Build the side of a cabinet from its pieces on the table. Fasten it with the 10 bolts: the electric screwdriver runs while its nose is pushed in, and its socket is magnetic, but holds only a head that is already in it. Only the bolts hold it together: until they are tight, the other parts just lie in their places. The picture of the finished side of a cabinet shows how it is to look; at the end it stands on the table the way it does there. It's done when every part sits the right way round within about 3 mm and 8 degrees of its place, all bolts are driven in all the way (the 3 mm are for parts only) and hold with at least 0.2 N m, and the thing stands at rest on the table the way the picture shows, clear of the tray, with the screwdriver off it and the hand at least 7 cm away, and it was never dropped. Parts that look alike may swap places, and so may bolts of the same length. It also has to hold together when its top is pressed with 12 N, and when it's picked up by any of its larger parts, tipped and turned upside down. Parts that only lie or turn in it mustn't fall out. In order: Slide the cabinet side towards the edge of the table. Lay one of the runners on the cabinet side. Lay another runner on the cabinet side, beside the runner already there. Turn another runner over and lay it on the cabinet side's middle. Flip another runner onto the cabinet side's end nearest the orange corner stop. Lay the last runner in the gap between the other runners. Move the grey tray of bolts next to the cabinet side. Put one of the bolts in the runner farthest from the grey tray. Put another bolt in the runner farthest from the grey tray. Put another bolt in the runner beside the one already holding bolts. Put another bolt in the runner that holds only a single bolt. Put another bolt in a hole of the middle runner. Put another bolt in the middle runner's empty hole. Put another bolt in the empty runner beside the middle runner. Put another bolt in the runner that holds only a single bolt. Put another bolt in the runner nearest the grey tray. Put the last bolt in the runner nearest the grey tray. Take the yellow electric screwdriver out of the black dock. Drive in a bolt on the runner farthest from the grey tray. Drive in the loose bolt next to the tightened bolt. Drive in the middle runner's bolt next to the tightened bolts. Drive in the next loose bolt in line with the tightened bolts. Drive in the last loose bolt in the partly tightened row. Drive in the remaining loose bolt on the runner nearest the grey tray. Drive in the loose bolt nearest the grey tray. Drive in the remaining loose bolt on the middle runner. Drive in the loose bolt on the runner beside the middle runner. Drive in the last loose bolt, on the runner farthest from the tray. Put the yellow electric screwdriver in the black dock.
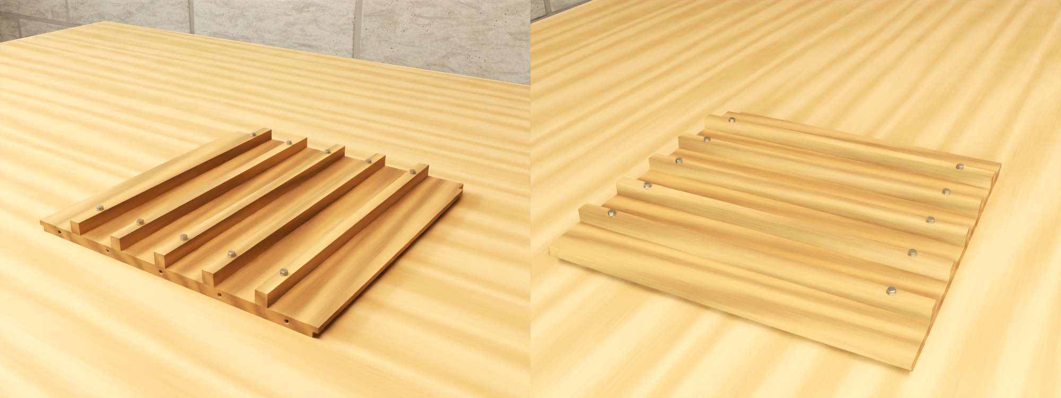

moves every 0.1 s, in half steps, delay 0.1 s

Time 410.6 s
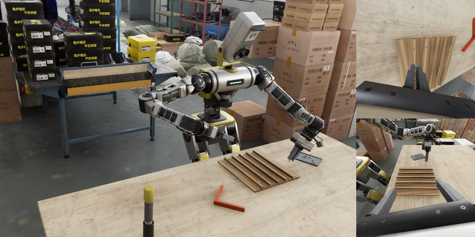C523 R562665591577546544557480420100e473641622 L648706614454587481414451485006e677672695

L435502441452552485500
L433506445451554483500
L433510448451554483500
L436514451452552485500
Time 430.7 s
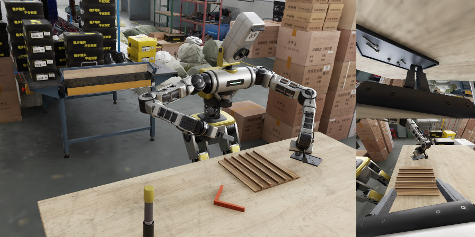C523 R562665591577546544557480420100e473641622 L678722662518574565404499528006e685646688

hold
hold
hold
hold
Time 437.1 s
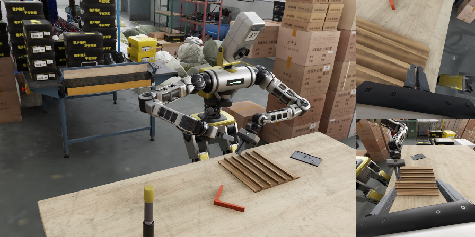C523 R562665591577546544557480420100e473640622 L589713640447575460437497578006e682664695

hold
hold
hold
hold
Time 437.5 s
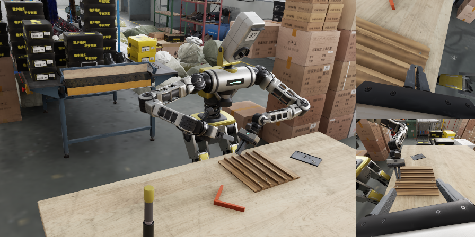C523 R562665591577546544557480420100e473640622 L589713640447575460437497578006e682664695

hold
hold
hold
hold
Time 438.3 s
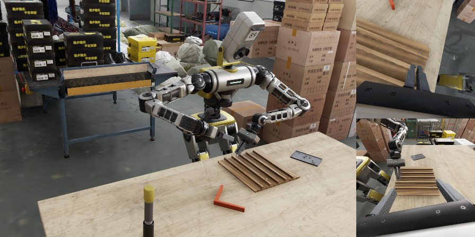C523 R562665591577546544557480420100e473640622 L589713640447575460437497578006e682664695

hold
hold
hold
hold
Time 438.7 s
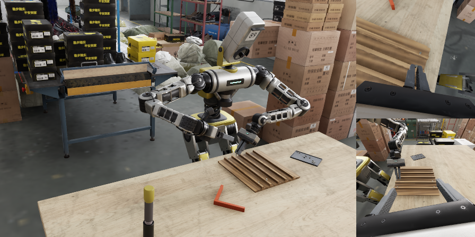C523 R562665591577546544557480420100e473640622 L589713640447575460437497578006e682664695

hold
hold
hold
hold
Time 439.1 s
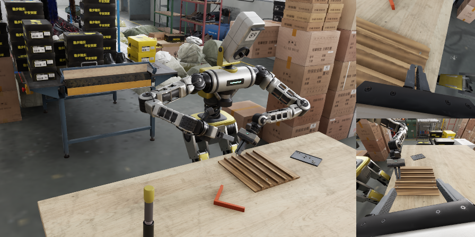C523 R562665591577546544557480420100e473640622 L589713640447575460437497578006e682664695

L500504500
L500510500
L499512501
L499510501
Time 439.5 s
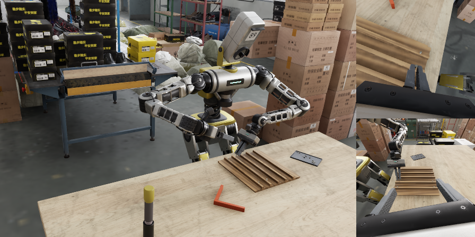C523 R562665591577546544557480420100e473640622 L589715640447575460437497578006e681665695

L500508500
hold
hold
hold
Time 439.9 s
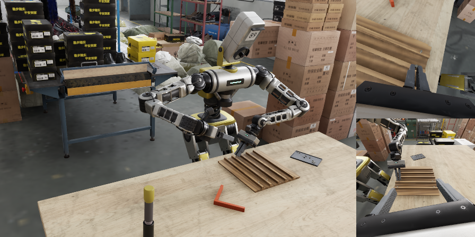C523 R562665591577546544557480420100e473640622 L589716640447575460437497578006e681665695

hold
Le498516510
hold
hold
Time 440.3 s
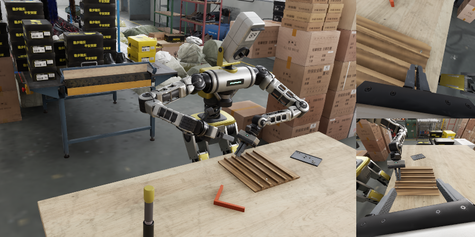C523 R562666591577546544557480420100e473640622 L589716640447575460437497578006e681667696

hold
L500502500
hold
L499504501
L500504500
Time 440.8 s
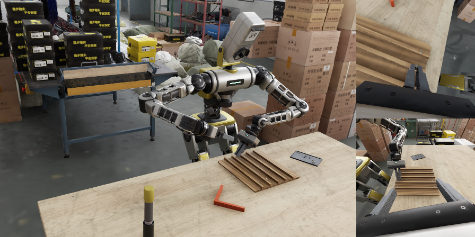C523 R562665591577546544557480420100e473641622 L589716640447575460437497578006e681668696

L500504500
L500504500
hold
hold
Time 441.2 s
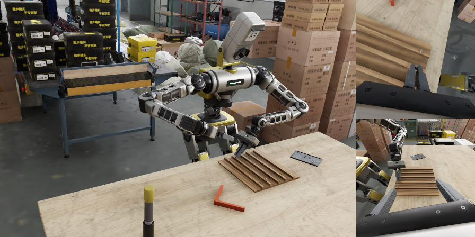C523 R562665591577546544557480420100e473641622 L589717640447575460437497578006e681668697

hold
hold
Le495518513
hold
hold
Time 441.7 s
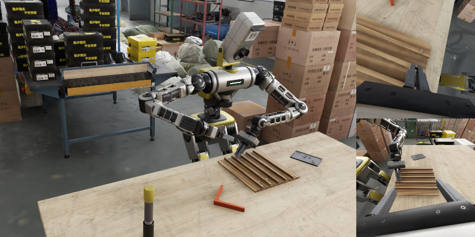C523 R562666591577546544557480420100e473641622 L589717640447575460437497578006e680670697

hold
hold
hold
hold
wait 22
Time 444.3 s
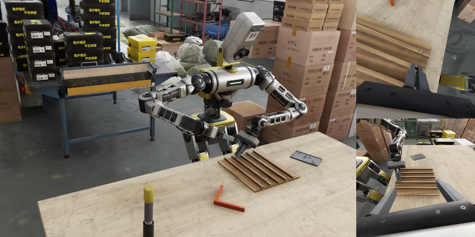C523 R562665591577546544557480420100e473641622 L589717640447575460437497578006e680670698

hold
hold
hold
hold
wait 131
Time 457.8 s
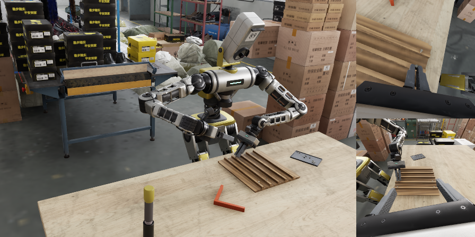C523 R562665591577546544557480420100e473641622 L589717640447575460437497578006e680670698

hold
hold
hold
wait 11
L500500500500500500514
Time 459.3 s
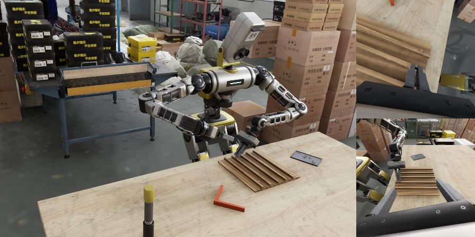C523 R562665591577546544557480420100e473641622 L589717640447575460437497578006e680670698

hold
hold
hold
hold
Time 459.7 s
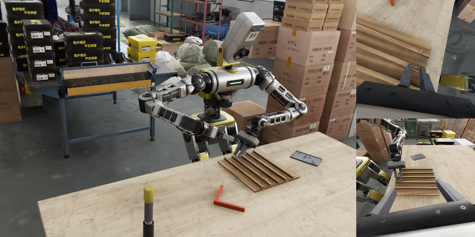C523 R562665591577546544557480420100e473641622 L589717640447575460437497578020e680670698

L500494500
L503488500
L514476503501500499500
L525464506507498496500
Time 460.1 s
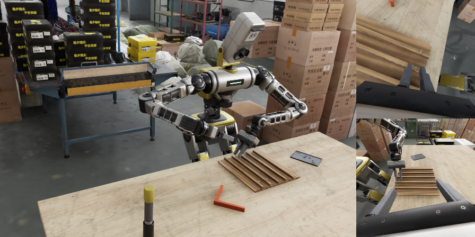C523 R562665591577546544557480420100e473641622 L589716640447575460437497578020e680670698

L545462509513496490500
L568468513519496482500
L585476516525494476500
L596482519530492474500
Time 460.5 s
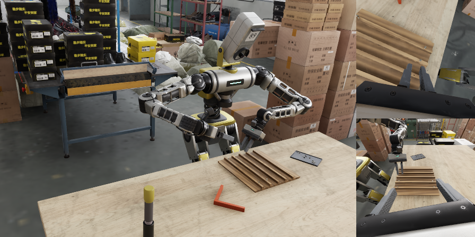C523 R562665591577546544557480420100e473641622 L601708643456584467434495575020e687657698

L604488516533492471500
L609492512533492471500e518442502
L610494511533492471500
L610498514533492471500
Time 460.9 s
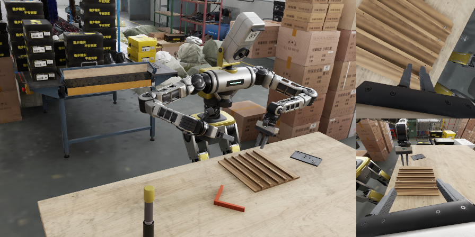C523 R562665591577546544557480420100e473641622 L621705646474595484429492570020e691648699

L610504519535494470500
L611508518535492470500
L609512518533492471500
L606514518533492471500
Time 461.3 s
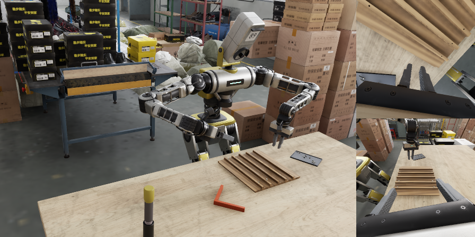C523 R562665591577546544557480420100e473641622 L645705649496600508424492564020e693642700

L603514518533492471500
L603516518532492470500e492490480
L604518516532492470500
L604520514532494470500
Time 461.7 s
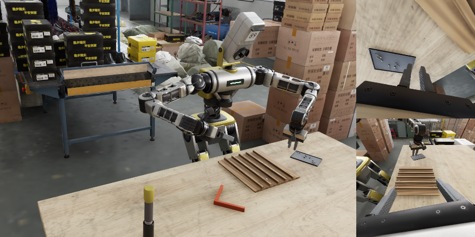C523 R562665591577546544557480420100e473640622 L668708653515593532418493557020e692640697

L596526510529494472500
L582528507526494475500
L561530506519496482500
L538532502512498489500
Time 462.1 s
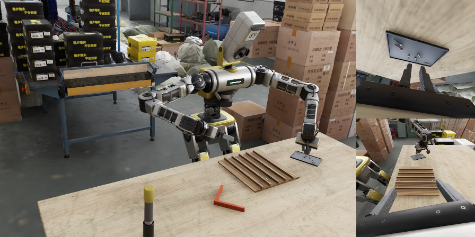C523 R562666591577546544557480420100e473640622 L688713656530579553414498552020e688642691

L520528500506500492500
L506518497
L499510499
hold
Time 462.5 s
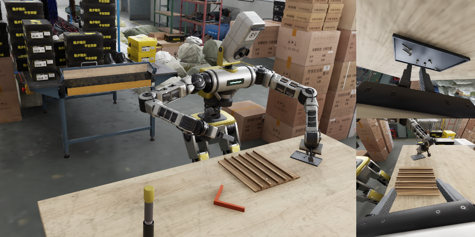C523 R562665591577546544557480420100e473640622 L693719656534574558414500551020e685645688

hold
hold
hold
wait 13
L500500500501500501495
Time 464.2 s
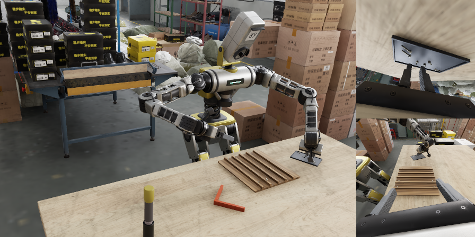C523 R562665591577546544557480420100e473640622 L693719656534574558414500551020e685646688

L500500500501498501500
L500502500500496500500
L500504500
L500504500500498500500
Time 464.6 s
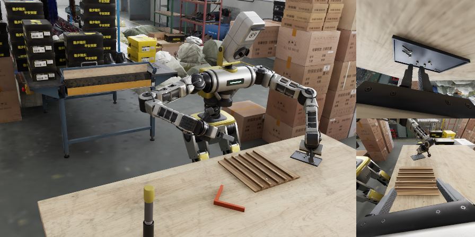C523 R562665591577546544557480420100e473640622 L693719656533574559413500549015e685646687

L500510500
L500514500500500500503
L500512500
L500506500500500500495
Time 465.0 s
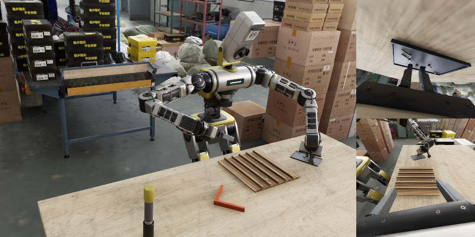C523 R562665591577546544557480420100e473640622 L693722656533574559413500549018e684647687

hold
hold
L500500500500500500487
hold
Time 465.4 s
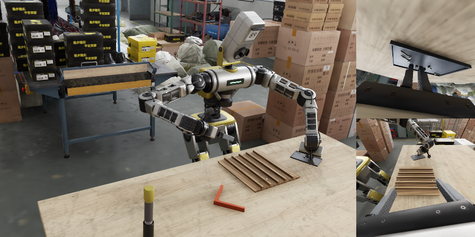C523 R562665591577546544557480420100e473640622 L693722656533574559413500549006e684648687

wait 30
L501492499
L500482497499500501500
L489468491494502506500e511474506
L476458481489504508500
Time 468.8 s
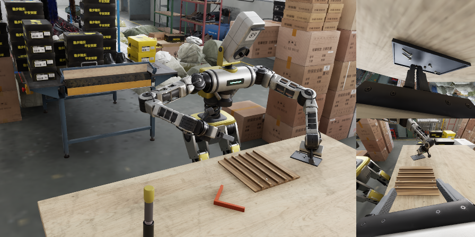C523 R562665591577546544557480420100e473640622 L694720656532574558413499549006e685647687

L458458462480506517500
L443462446471506525500
L431466433465510528500
L424470426461512532500
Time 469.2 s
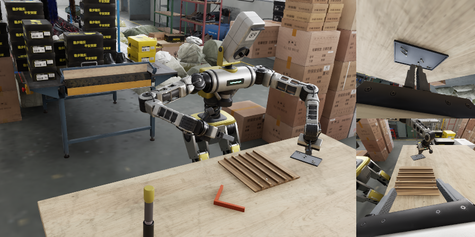C523 R562665591577546544557480420100e473640622 L685711648525586545415497553006e687641689

L420476422460512533500e504492502
Re499502501 L415482420458512534500
L414488419458512534500
L415494418458512534500
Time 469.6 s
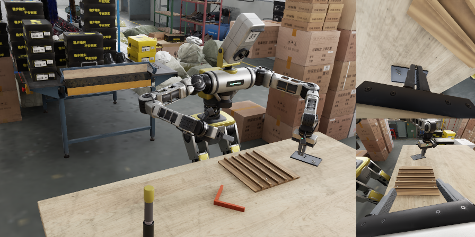C523 R562666591577546544557480420100e473641622 L667706631505599516422494562006e688639689

L414504419457512536500
L413506420457512536500
L412510423455512534500
L415512420457512533500
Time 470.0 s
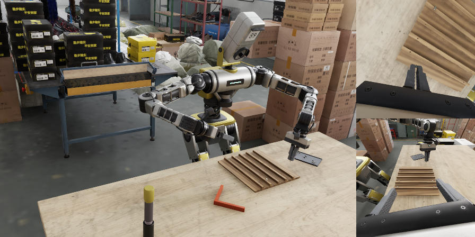C523 R562666591577546544557480420100e473640622 L648705613479597485429496570006e686645688

L422518425461510532500
L433526436465510528500
L453530457474506519500
L474530475484504512500
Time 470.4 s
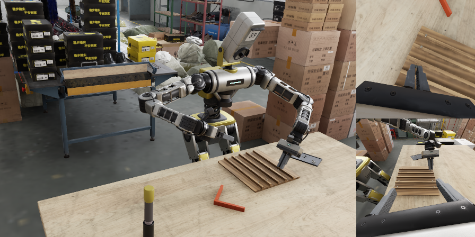C523 R561666591577546544557480420100e473640622 L632709597456581462436501577006e680657686

L490524490491502505500e492514500
L496514498
L500506500
hold
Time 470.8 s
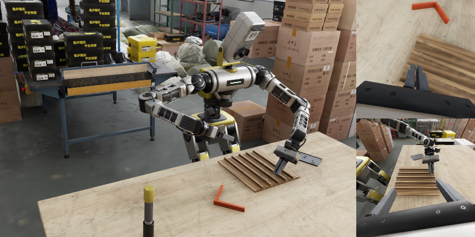C523 R562665591577546544557480420100e473640622 L628713594451575456437504577006e678661686

hold
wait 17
L501500501
L500502503
L500504503
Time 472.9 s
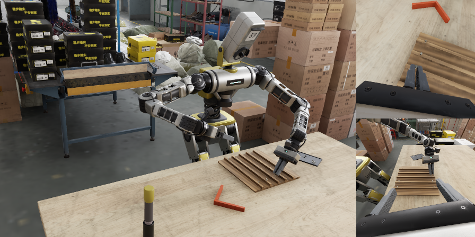C523 R562665591577546544557480420100e473640622 L628714594451575456437504577006e678661686

L501508501
L501512501
L500512500
L500510500
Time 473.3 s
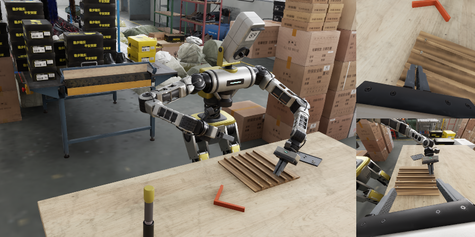C523 R562665591577546544557480420100e473640622 L628716595451575456437504577006e677662686

hold
hold
hold
hold
Le489528505
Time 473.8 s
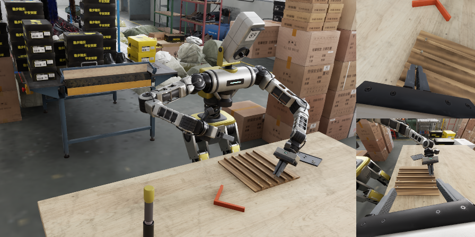C523 R561665591577546544557480420100e473640622 L628716595451575456437504577006e677662686

hold
hold
hold
L499502501
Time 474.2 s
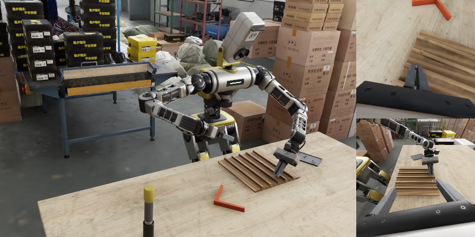C523 R562665591577546544557480420100e473641622 L628716595451575456437504577006e676666687

hold
L500504500
L500504500
L500504500
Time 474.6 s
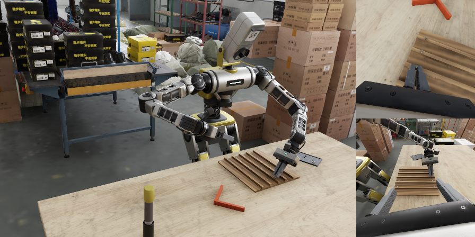C523 R562665591577546544557480420100e473641622 L628717595451575456437504577006e676666687

L500504500
hold
hold
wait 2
Le489520505
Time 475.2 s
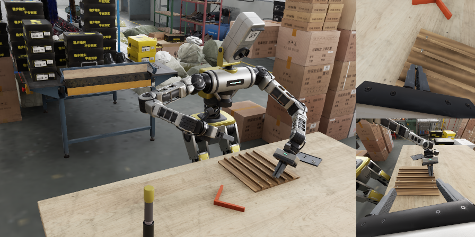C523 R562665591577546544557480420100e473641622 L628718595451575456437504577006e676667687

hold
hold
hold
hold
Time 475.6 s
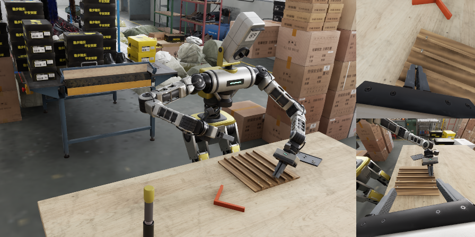C523 R562665591577546544557480420100e473640622 L628718595451575456437504577006e674669688

hold
hold
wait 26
L500500500500500500514
hold
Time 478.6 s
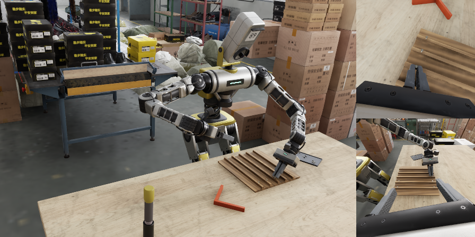C523 R562665591577546544557480420100e473640622 L628718595451575456437504577006e674669688

hold
hold
L500498500
L500492500
